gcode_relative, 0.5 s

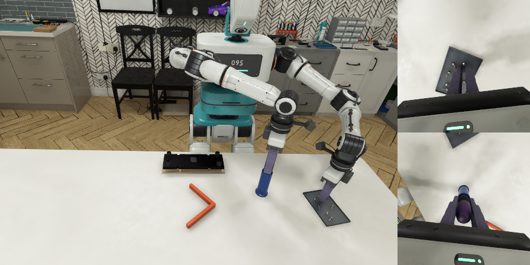R 495 90 138, 0 0 -100, 91 -42 0, 31. L 533 315 15, 0 1 -100, -65 76 1, 10. Base. Camera 1098 -203 718, -81 5 -58, 3 100 4

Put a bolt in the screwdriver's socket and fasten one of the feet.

T1 G91 G1 X0.0 Y0.0 Z0.0 A0.0 B0.0 C0.0 S20.8
T2 G91 G1 X0.1 Y-0.2 Z0.8 A0.0 B0.0 C0.0 S1.7
